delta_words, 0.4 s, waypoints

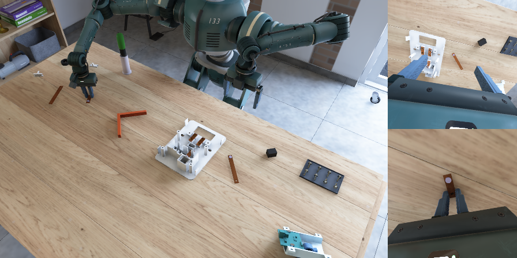R -506 1014 1123, 1 100 0, -100 1 1, 16. L 170 761 826, 0 100 0, 82 0 -57, 110. Base. Camera 1027, 0 75 66, 100 0 0

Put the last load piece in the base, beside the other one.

R right 2 tipaway 0 close 16 L right 1 B500500500
